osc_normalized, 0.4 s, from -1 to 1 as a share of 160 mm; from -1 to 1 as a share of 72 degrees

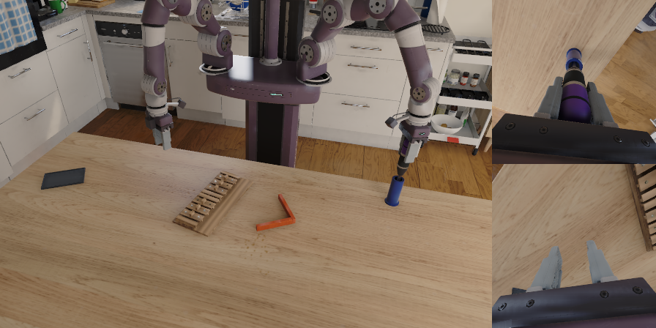R 369 -288 157, 0 0 -100, 51 86 0, 40. L 282 527 198, -1 0 -100, -94 -34 0, 35. Base. Camera 1378 308 876, -78 -22 -58, -27 96 0

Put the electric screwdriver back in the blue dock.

[0.000, 0.002, 0.000, 0.000, 0.000, 0.000, 0.15, -0.003, -0.001, -0.058, 0.000, 0.000, 0.000, 0.45, 0.000, 0.000, 0.000]
